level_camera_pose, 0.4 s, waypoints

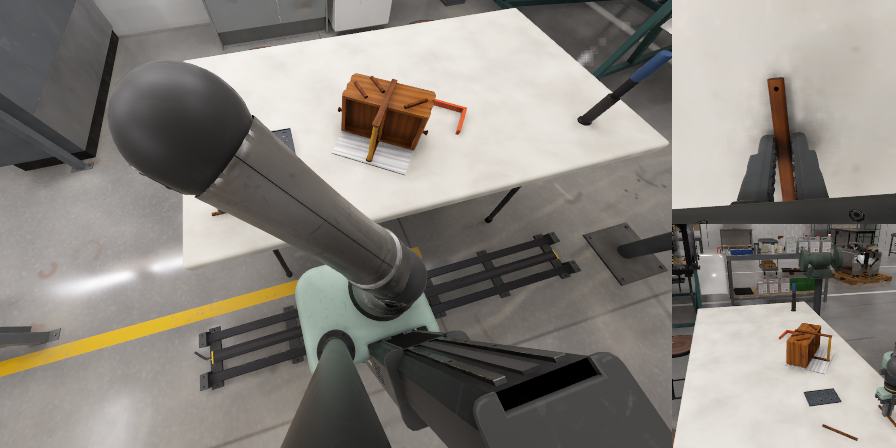R -302 615 328, 0 100 0, 25 0 -97, 13. Base. Camera 627, 0 91 40, 100 0 0
R425654332500600500525500403013 B500500500

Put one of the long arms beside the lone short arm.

R425651332500600500525500403010
